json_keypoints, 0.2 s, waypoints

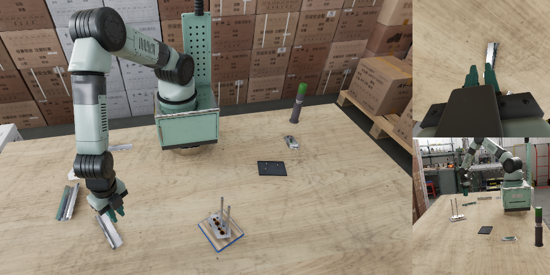R 423 -270 118, 0 0 -100, 67 -74 0, 16. Camera 904 -67 800, -75 13 -65, 18 98 -1
{"arm": {"points": [423.0, -269.9, 237.6, 411.0, -256.1, 117.6, 435.4, -283.2, 117.6]}}

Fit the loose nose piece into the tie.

{"arm": {"points": [412.8, -308.3, 224.2, 402.7, -293.0, 104.2, 423.1, -323.2, 104.2]}}
